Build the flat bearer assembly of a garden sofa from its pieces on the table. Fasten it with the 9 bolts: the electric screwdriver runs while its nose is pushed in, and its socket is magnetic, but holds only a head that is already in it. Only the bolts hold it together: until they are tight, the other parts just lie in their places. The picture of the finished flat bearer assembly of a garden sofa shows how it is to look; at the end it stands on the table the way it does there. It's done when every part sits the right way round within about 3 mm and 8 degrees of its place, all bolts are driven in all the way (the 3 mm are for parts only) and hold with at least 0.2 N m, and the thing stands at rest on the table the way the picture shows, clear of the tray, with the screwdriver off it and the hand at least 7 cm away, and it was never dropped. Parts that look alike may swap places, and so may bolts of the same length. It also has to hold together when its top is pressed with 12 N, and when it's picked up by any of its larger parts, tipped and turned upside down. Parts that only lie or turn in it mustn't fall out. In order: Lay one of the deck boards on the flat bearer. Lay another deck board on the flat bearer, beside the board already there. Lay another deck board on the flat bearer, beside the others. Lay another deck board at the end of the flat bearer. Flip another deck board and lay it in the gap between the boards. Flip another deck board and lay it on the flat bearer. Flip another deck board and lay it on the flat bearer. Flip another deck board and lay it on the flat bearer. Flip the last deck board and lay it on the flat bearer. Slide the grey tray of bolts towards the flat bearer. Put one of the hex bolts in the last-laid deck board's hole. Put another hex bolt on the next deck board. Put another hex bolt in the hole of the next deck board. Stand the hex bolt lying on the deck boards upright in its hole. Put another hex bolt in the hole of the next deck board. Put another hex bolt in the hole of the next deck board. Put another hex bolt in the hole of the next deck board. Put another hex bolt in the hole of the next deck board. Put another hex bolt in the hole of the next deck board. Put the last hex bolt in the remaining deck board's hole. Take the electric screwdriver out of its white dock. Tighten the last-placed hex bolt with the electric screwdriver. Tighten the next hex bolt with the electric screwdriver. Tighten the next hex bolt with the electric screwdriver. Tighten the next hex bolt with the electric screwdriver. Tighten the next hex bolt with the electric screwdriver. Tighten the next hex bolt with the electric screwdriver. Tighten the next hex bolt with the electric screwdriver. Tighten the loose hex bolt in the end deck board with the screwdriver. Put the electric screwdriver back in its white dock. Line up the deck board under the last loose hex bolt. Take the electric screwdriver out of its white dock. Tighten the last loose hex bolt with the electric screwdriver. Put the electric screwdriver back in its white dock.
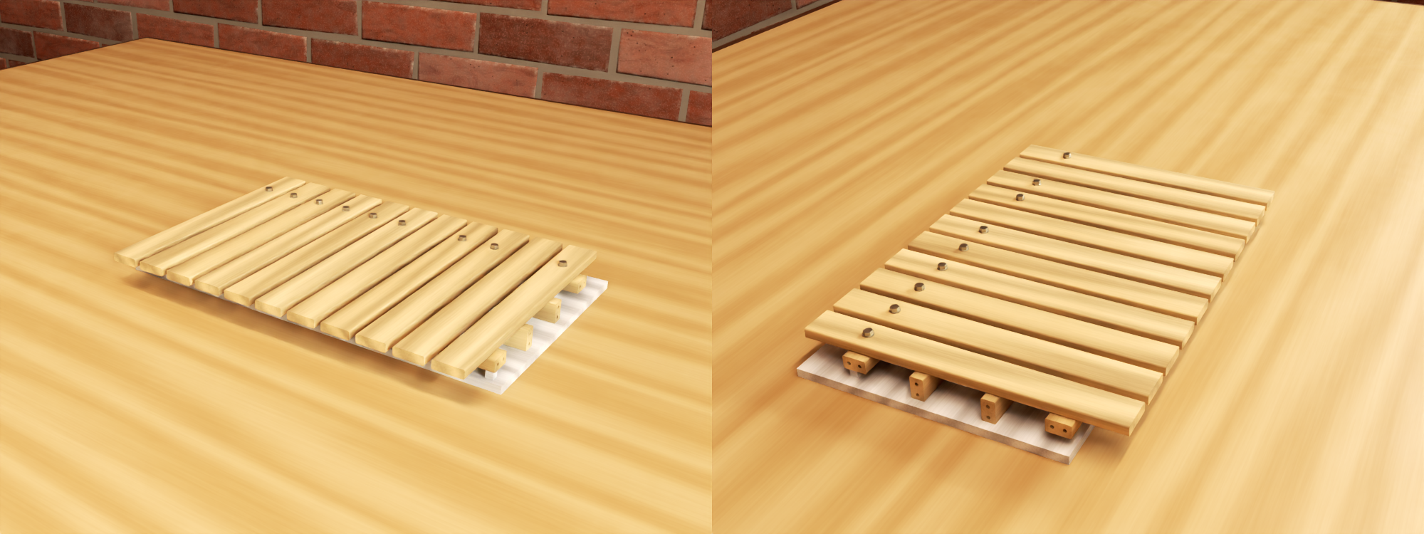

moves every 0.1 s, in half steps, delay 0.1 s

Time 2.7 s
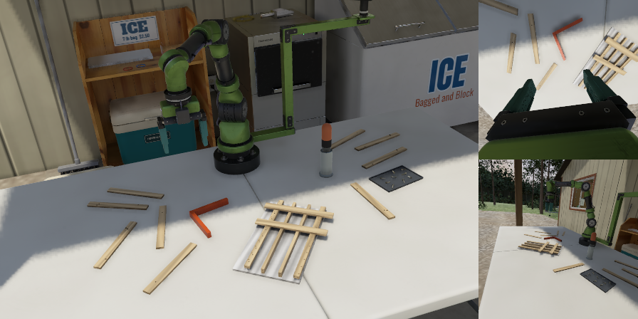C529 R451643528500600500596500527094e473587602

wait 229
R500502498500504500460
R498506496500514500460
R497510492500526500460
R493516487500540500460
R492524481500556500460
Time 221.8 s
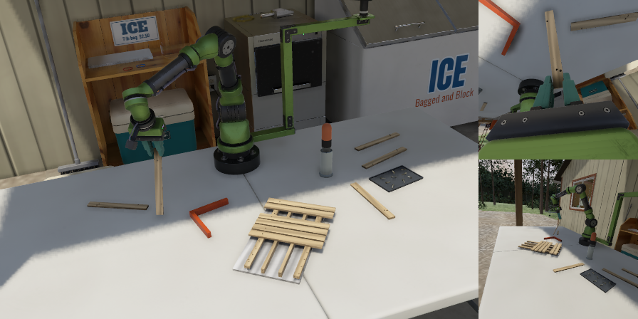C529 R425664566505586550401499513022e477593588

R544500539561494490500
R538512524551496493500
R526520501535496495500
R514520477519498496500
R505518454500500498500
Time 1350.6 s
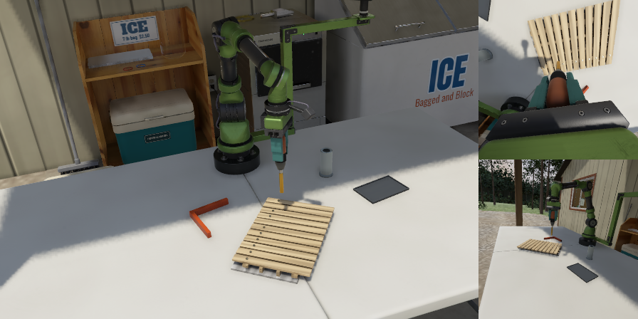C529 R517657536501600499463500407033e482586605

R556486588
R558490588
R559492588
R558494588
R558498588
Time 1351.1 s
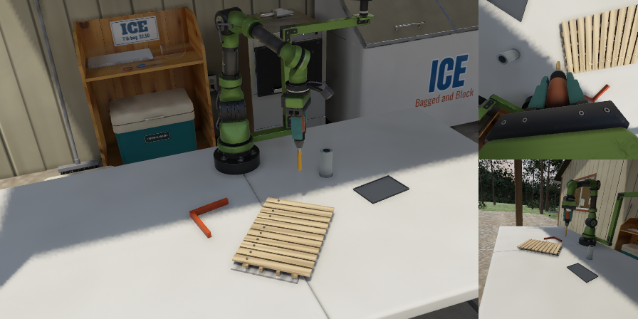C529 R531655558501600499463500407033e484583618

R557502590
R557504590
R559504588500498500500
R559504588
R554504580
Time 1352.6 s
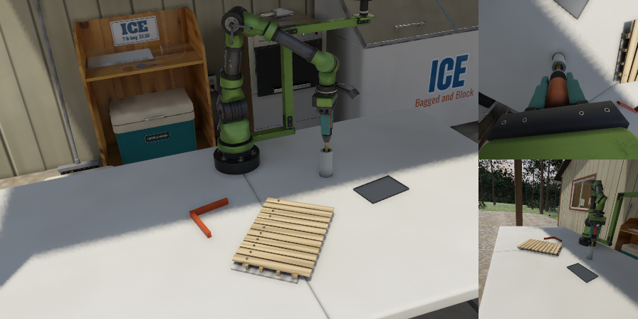C529 R557675596501600500463500407033e489583618

R500532498
R498522500
R500514502
R500508500
R500504498
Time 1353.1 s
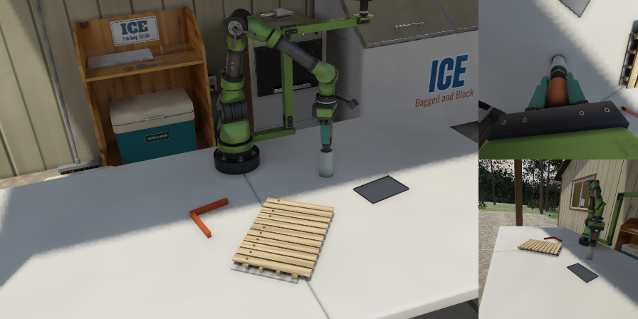C529 R557682596501600499464500407033e491585612

hold
hold
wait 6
R500502500
R500504500
R498506500
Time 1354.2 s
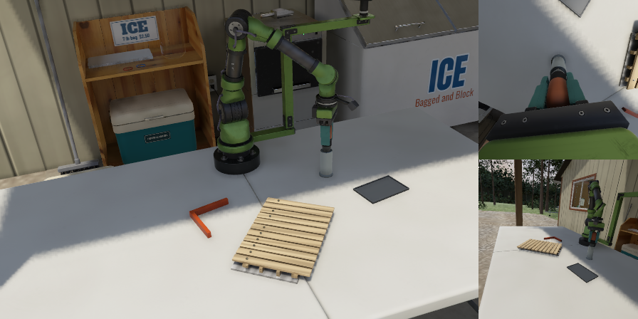C529 R557683596501600500463500407033e492585611

R498508500500500500525e504500504
hold
hold
hold
hold
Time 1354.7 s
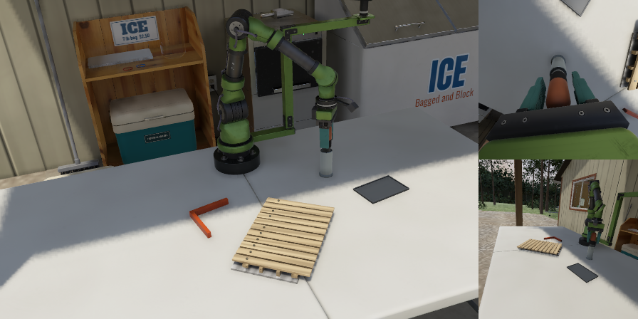C529 R557684596501600500463500407058e492585612

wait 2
R500496500
R500488500
R500476500
R500466502
R500452502
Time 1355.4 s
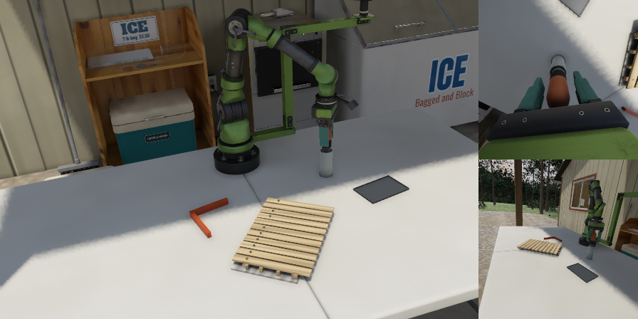C529 R557681596501600499463500407058e490584615

R500440500
R500436498
R502436498
R502446500
R500460500
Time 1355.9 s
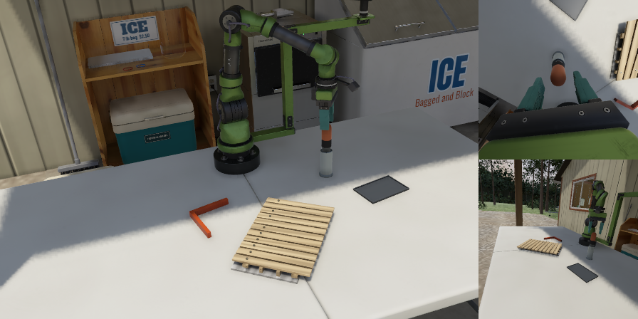C529 R557664596501600499463500407058e487583624

R500478500
hold
R500500500
hold
hold
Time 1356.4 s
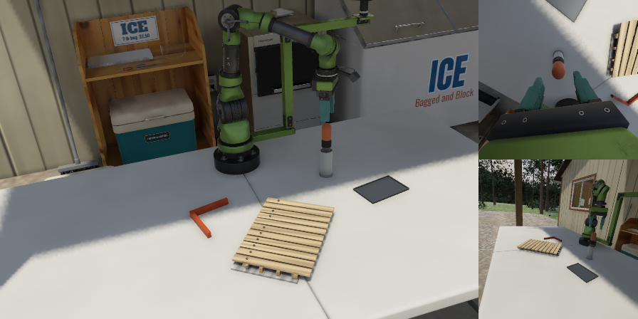C529 R557660596501600500463500407058e486583624

hold
hold
hold
hold
hold
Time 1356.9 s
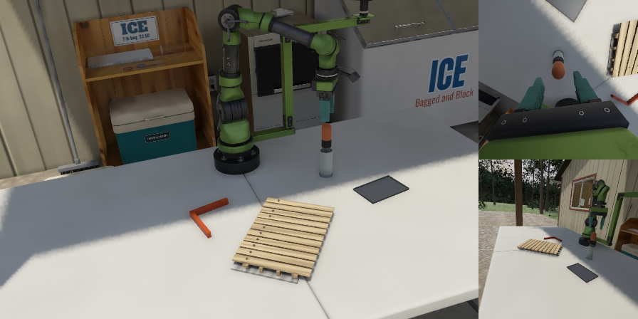C529 R557660596501600500463500407058e486583624

done
